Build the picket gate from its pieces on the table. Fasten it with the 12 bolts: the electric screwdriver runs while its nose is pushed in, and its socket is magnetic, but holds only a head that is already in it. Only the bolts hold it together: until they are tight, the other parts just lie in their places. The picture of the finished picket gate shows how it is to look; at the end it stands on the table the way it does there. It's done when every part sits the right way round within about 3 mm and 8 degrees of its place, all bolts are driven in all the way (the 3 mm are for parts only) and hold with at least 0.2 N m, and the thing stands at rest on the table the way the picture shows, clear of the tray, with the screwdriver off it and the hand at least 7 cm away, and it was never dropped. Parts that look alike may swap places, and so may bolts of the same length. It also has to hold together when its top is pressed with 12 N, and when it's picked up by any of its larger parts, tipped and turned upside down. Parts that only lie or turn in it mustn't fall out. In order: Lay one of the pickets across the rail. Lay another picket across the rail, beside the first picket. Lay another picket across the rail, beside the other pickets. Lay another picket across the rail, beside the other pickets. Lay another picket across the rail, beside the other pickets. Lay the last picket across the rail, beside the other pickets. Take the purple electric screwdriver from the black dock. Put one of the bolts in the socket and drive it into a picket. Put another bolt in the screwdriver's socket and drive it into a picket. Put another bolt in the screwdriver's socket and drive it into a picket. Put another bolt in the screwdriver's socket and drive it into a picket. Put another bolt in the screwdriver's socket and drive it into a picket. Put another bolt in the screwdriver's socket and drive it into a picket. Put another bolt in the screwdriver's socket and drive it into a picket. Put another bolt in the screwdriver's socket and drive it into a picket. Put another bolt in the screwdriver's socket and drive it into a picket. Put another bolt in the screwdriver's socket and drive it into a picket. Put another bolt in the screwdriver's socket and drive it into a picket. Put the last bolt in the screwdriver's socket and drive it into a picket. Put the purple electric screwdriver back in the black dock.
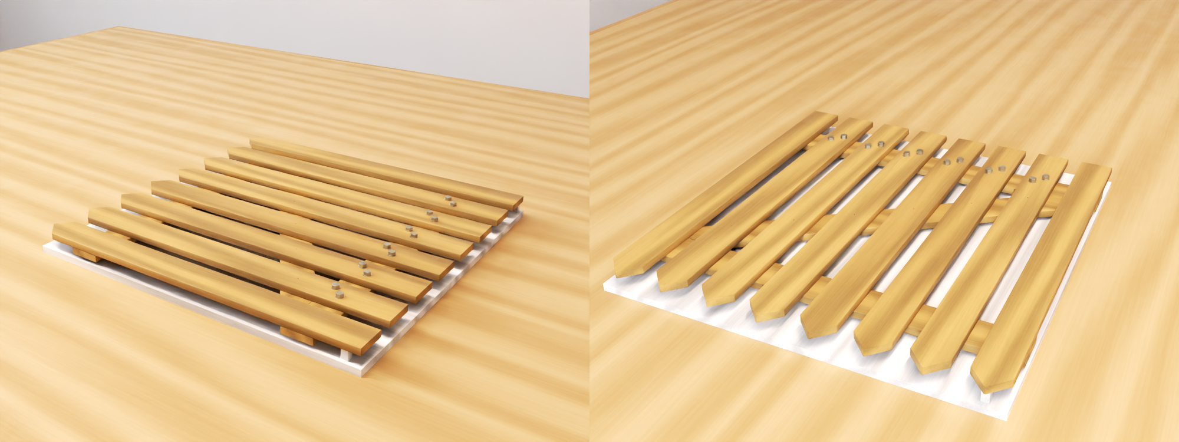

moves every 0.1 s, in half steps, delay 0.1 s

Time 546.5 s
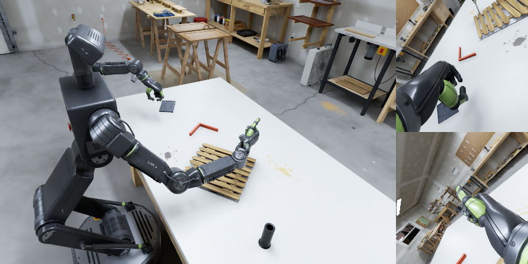C536 R566681515476492597597490524000t568593579i522542574m505537569r489535566l471544573e487691429 L446694587500600500401500512004t517467606i518439608m507456574r490459566l479461559e347655601

R501496498m500501495
hold
hold
R498498496i500500496
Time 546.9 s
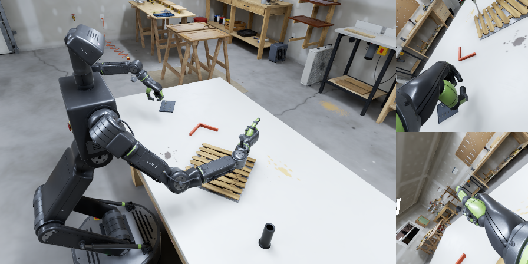C536 R566681516476493597597490524000t568593579i522542574m505537569r489535566l471544573e487691429 L446694587500600500401500512004t517467606i518439608m507456574r490459566l479461559e347655601

hold
hold
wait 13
R500502497
R498504499
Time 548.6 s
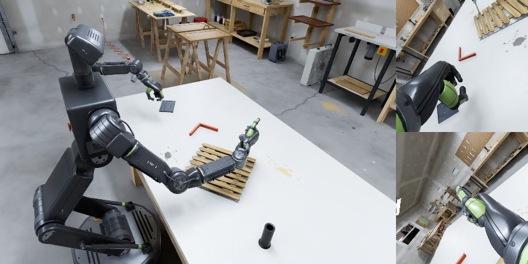C536 R566681515476492597597490524000t568593579i522542573m505537569r489535566l471544573e487691429 L446694587500600500401500512004t517467606i518439608m507456574r490459566l479461559e347655601

R498506499
R498508499
hold
R498506499
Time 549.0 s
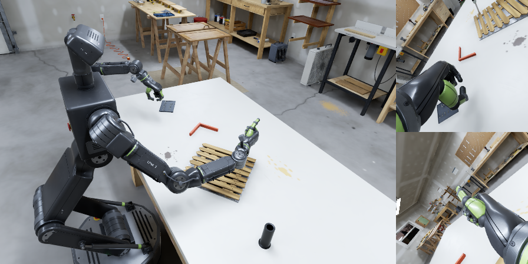C536 R566682516476493597597490524000t568593579i522542573m505537569r489535566l471544573e487692430 L445694587500600500401500512004t517467606i518439608m507456574r490459566l479461559e347655601

hold
hold
hold
hold
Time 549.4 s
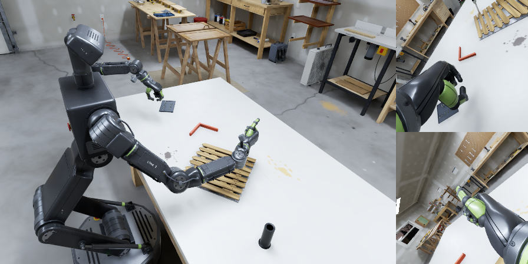C536 R566682516476493597597490524000t568593579i522542573m505537568r489535566l471544573e487691430 L445694587500600500401500512004t517467606i518439608m507456574r490459566l479461559e347655601

R500506497m500502495e488512524
hold
R498508499
hold
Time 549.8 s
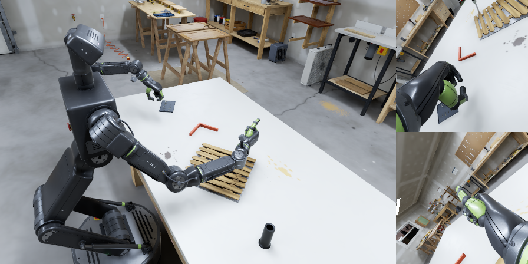C536 R566682516476493597597490523000t568593579i522542573m505537568r489535566l471544573e485693432 L445694587500600500401500512004t517467606i518439608m507456574r490459566l479461559e347655601

R498508496
R498508496
hold
R498510499
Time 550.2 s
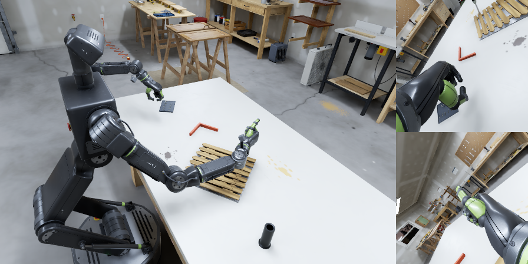C536 R566682516476493597597490523000t568593579i522542573m505537568r489535566l471544573e485693432 L445694587500600500401500512004t517467606i518439608m507456574r490459566l479461559e347655601

hold
hold
hold
R498508496
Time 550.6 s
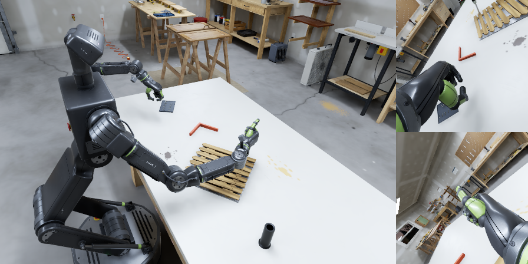C536 R566683516476493597597490524000t568593579i522542573m505537568r489535566l471544573e485693433 L445694587500600500401500512004t517467606i518439608m507456574r490459566l479461559e347655601

hold
hold
R500510497
hold
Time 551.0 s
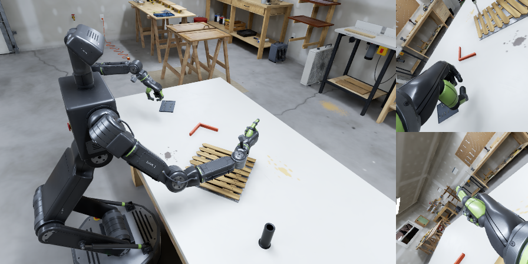C536 R566683516476493597597489524000t568593579i522542573m505537568r489535566l471544573e485693433 L445694587500600500401500512004t517467606i518439608m507456574r490459566l479461559e347655601

hold
hold
hold
R498510496
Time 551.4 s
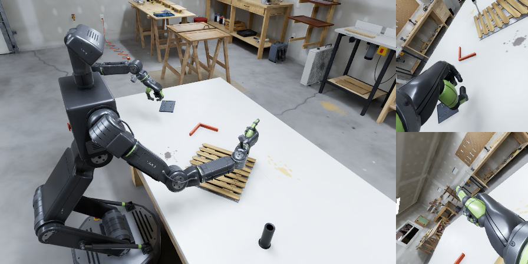C536 R566683516476494597597490524000t568593579i522542573m505537568r489535566l471544573e485693433 L445694587500600500401500512004t517467606i518439608m507456574r490459566l479461559e347655601

hold
hold
hold
hold
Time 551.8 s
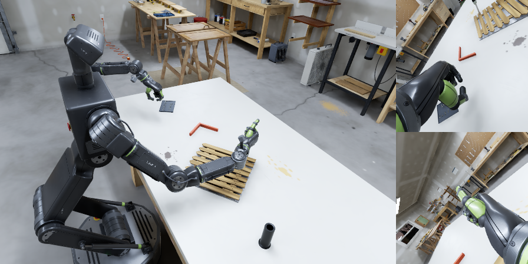C536 R566683516476493597597489524000t568593579i522542573m505537568r489535566l471544573e485693433 L445694587500600500401500512004t517467606i518439608m507456574r490459566l479461559e347655601

R500510497
hold
hold
hold
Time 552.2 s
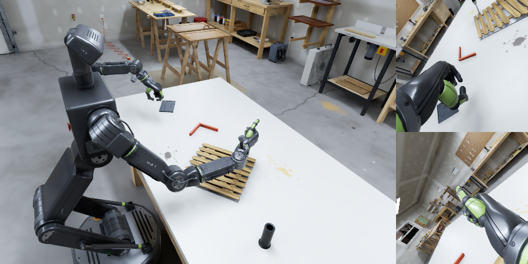C536 R566683516476494597597490524000t568593579i522542573m505537568r489535566l471544573e485693433 L445694587500600500401500512004t517467606i518439608m507456574r490459566l479461559e347655601

hold
R498510496
hold
hold
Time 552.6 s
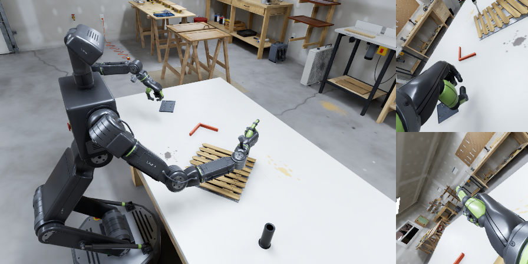C536 R566684516476494597597489524000t568593579i522542573m505537568r489535566l471544573e485693433 L445694587500600500401500512004t517467606i518439608m507456574r490459566l479461559e347655601

hold
hold
R500510497
hold
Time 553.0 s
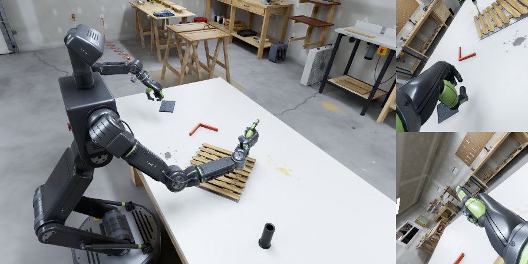C536 R566684516476494597597489524000t568593579i522542573m505537568r489535566l471544573e485693433 L445694587500600500401500512004t517467606i518439608m507456574r490459566l479461559e347655601

Ri500500496m500502495r500501496
Rm500502495l501499498
hold
hold
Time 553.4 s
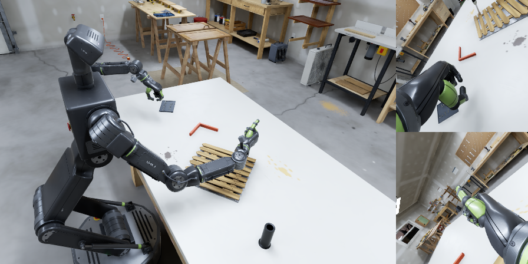C536 R566684516475493597597489524000t569593579i522541573m505536567r489534565l472543573e485693433 L445694587500600500401500512004t517467606i518439608m507456574r490459566l479461559e347655601

hold
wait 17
R499500494
R499476494
R498462493
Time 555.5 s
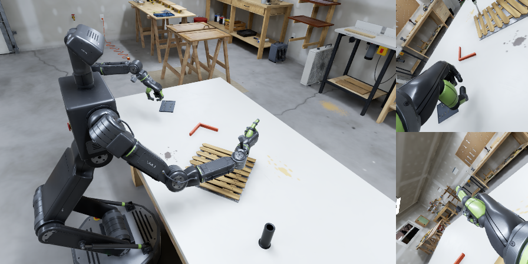C536 R566683516476493597597489524000t569593579i522541573m505536567r489534565l472543573e485693433 L445694587500600500401500512004t517467606i518439608m507456574r490459566l479461559e347655601

R498466493i500501495
Rr499501496
hold
hold
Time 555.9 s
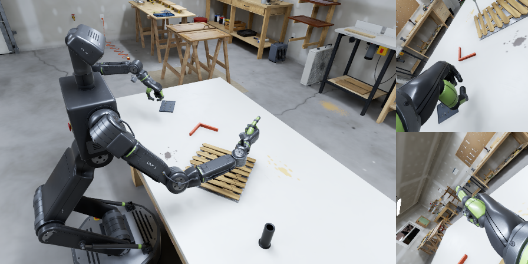C536 R566678515476492597597490523000t569593579i522541573m505536567r488534565l472543573e486693431 L446693587500600500401500512004t517467606i518439608m507456574r490459566l479461559e347655601

Rr500501496
Rm500502495
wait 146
R497494500 L500500500t500499500i500501500
R490486502498498499500 L501506506500502500500t501495498i501505498m500500498r500500499l500500499
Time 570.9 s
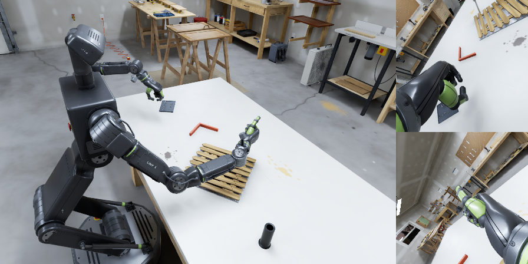C536 R566678515476492597597490523000t569593579i522541573m505536567r489533564l472543573e486693431 L446694587500600500401500512004t517467606i518439608m507456574r490459566l479461559e347655601

R476476511498496499500 L503514513498506499500t501490495i502509495m500500497r500500497l500500497
R457464521498492499500 L506522521498512499500t501488494i502511494m500500497l501500497
R441454531500488500500 L510530529498514499500t501492497i501507497m500500497r500500497
R431448539500486500500 L512532533500514497500t499505504i498495504m500500502r500500502l500500502
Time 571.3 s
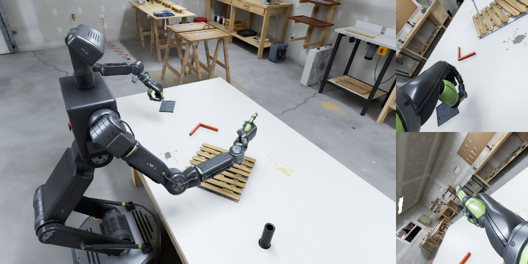C536 R559673519471493596596490528000t569593579i522541573m505536567r489533564l472543573e485693428 L447698591500600499402500518000t518459603i520447604m507456571r490459563l479461557e349659600

R426446543500484500500e506490479 L513534531498514496500i499494504r500500502l500500502
R423446543498484499500 L513534531497514497500
R423448543498484499500 L512534530498516499500m500500502r500500502l500500502
R422448542500484500500r500501496 L510534532500516497500
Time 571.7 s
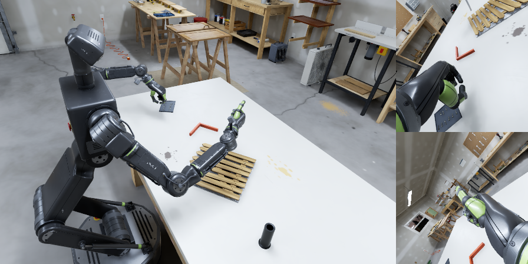C536 R543662528461493592592490538000t569593579i522541573m505536567r489533564l472543573e487691424 L450706598502600497404502528000t517464606i519442608m507456573r490459565l479461558e353666599

R423448540500484500500m500502495 L512534533500514497500
R422448542498486499500 L512534533498514499500
R422448542498486499500 L512534533498514499500
R423448540500484500500e524472512 L512532533500514497500
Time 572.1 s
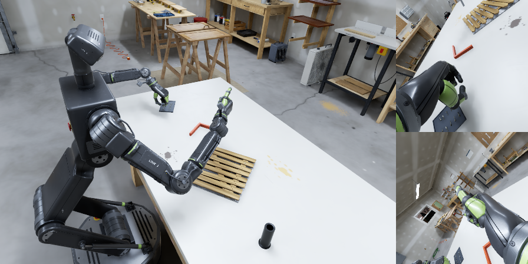C536 R526652538451493587587490548000t569593579i522541573m505536567r489533564l472543573e490686424 L453713606502600495408504539000t517464607i519441608m507456575r490459566l479461560e359672598

R423448540500484500500 L512532533500516497500
R423446540498484499500 L512534533498516499500
R423446540498484499500 L512534533498514499500
R423446540500484500500 L513534531500514497500
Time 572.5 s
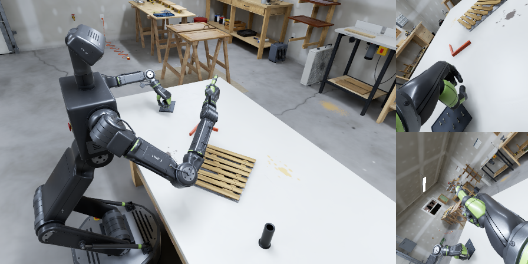C536 R511643546443493582582490557000t569593579i522541573m505536567r489533564l472543573e494682428 L455720612503600493412506548000t517464607i519441608m507456575r490459566l479461560e366676598

R425448542501486498500m500502495 L512532530500514497500
R429452540500486497500 L511528527498512499500
R438458532498488499500 L508522522500510500500
R455468523500492500500 L507516514500508500500
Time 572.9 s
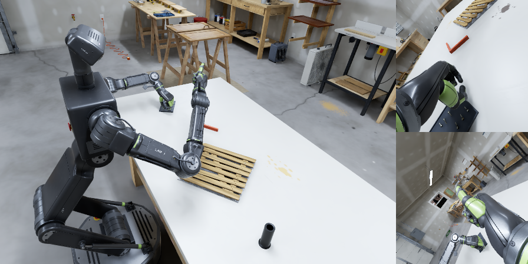C536 R494632555434493575575490566000t569593579i522541573m505536567r489533564l472543573e497677438 L458728619504599491418509556000t517464607i519441608m507456575r490459566l479461560e377678597

R473480511500496500500e505488519 L503506505501504498500
Rr500501496 L500500500
hold
hold
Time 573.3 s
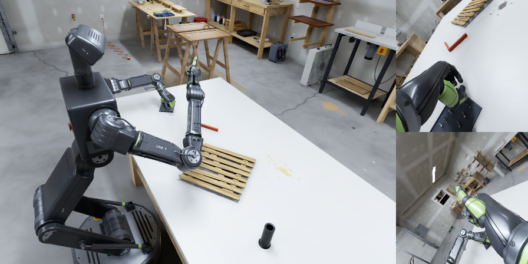C536 R488628558431492572572490568000t569593579i522541573m505536567r489533564l472543573e498675442 L459730622505599491420509560000t517464607i519441608m507456575r490459566l479461560e381678597

hold
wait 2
R497496497
B500501499
B499507496
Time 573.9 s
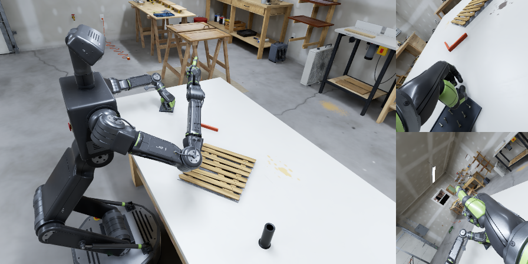C536 R488628558431492572572490568000t569593579i522541573m505536567r489533564l472542573e497675442 L459730622505599491420509559000t517464607i519441608m507456575r490459566l479461560e381678597

B498517490
Rm500502494 B496528482
B495538476
B495546471
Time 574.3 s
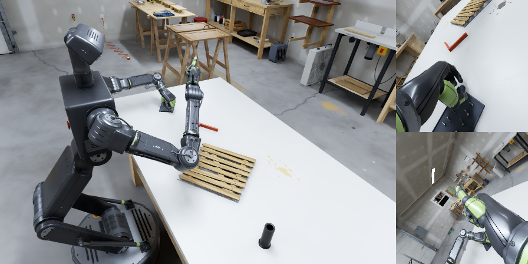C536 R487628560433492574574490566000t569593579i522541573m505536566r489533564l472542573e493675445 L460730624504600491422509562000t517464607i519441608m507456575r490459566l479461560e381678602

Rl500499498 B494552467
B494556464
B494557463
B494556464
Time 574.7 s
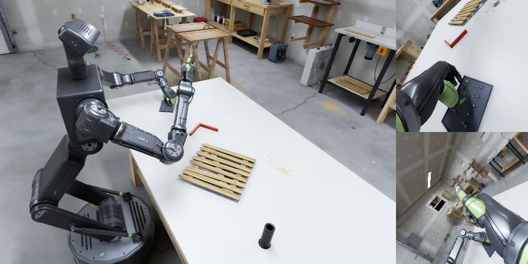C536 R482628569440492580580490559000t569593579i522541573m505535566r489533564l472542572e477675453 L461730636504599491428509569000t517464607i519441608m507456575r490459566l479461560e381678621

B494552467
B495546471
B495539475
B496530481
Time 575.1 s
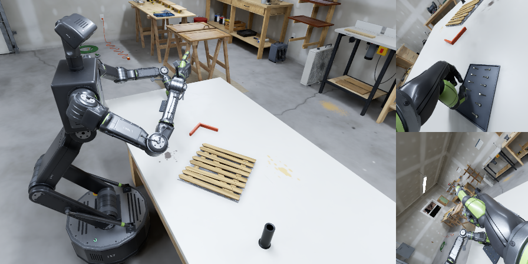C536 R477628580450492586586490550000t569593579i522541573m505535566r489533564l472542572e459675465 L464731649503599490436509576000t517464607i519441608m507456575r490459566l479461560e383678643

B498518488
B499508495
hold
hold
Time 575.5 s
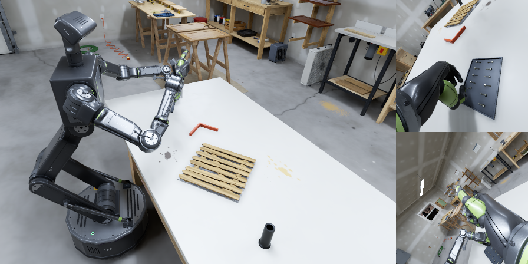C536 R477628583452492588588490547000t569593579i522541573m505535566r489533564l472542572e455675468 L466731652502599490438509578000t517464607i519441608m507456575r490459566l479461560e384678648

hold
hold
hold
hold
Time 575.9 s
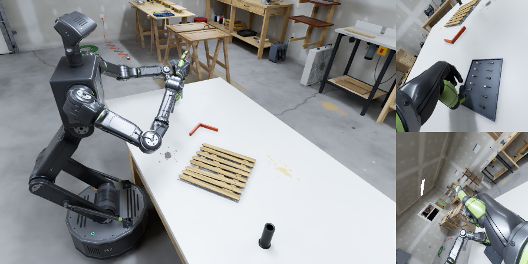C536 R477628583452492588588490547000t569593579i522541573m505535566r489533564l472542572e456675468 L465730651502599490438509578000t517464607i519441608m507456575r490459566l479461560e384678648

hold
hold
hold
hold
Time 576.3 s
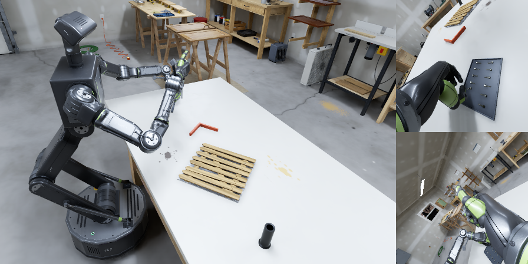C536 R477628583452492588588490547000t569593579i522541573m505535566r489533564l472542572e456675468 L466730651502599490438509578000t517464607i519441608m507456575r490459566l479461560e384678648

hold
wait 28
L497502500
L496506502
L496508502
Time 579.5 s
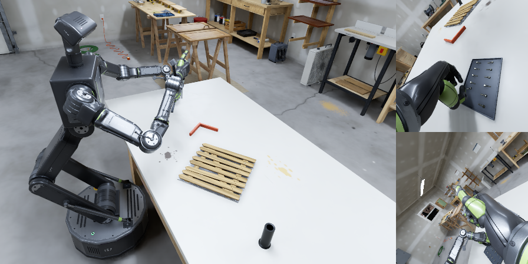C536 R477628583452492588588490547000t569593579i522541573m505535566r489533564l472542572e456675468 L465731652502599490438509578000t517464607i519441608m507456575r490459566l479461560e384678648

L496508502502500501500
L497506500
L498502499500500500500
L500500497
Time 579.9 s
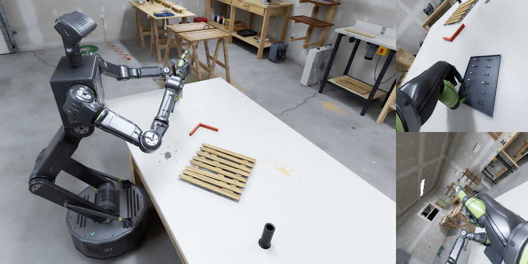C536 R477628583452492588588490547000t569593579i522541573m505535566r489533564l472542572e456675468 L465733653501600491438508578000t517464607i519441608m507456575r490459566l479461560e385679647

L500500497
hold
hold
hold
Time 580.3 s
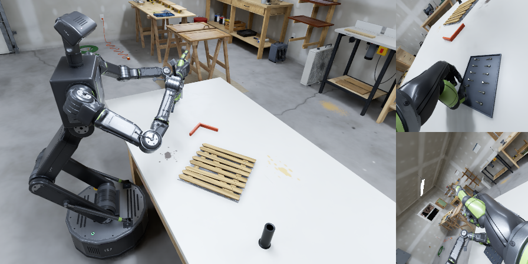C536 R477628583452492588588490547000t569593579i522541573m505535566r489533564l472542572e456675468 L465734653502600490438509578000t517464607i519441608m507456575r490459566l479461560e385679647

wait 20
L497498497
L493498496
L491500495
L491502495
L493504496
